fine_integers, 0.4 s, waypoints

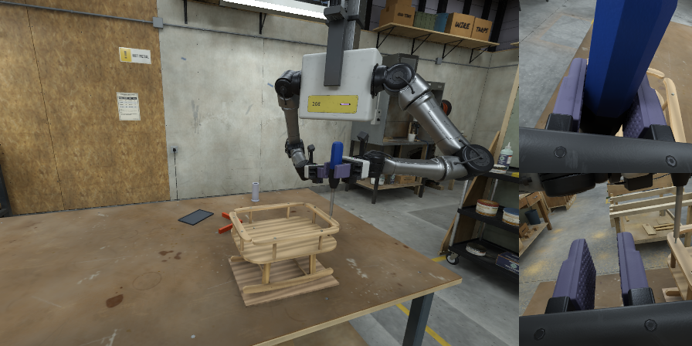R 238 60 289, 59 79 17, 80 -60 1, 22. L 444 130 351, 88 -47 -1, -47 -88 0, 32. Base. Camera 1154 319 519, -82 -51 -25, -54 84 3
23848,6016,28852,-14970,-7512,-17856,2238,44403,12978,35120,19618,-4945,19399,3177,0,0,0

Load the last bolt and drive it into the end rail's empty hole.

23861,6016,28857,-14970,-7509,-17863,2238,44411,12972,35182,19619,-4954,19372,1994,-4,-12,-1
